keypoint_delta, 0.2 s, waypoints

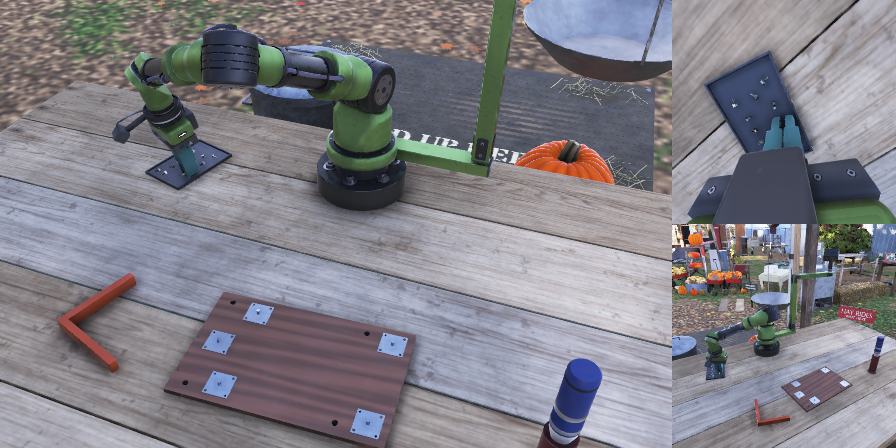R -298 725 1060, 16 98 13, 63 0 -78, 6. Camera 1502, -1 64 77, 100 1 0

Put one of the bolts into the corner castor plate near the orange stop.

R500501500503500497497500504
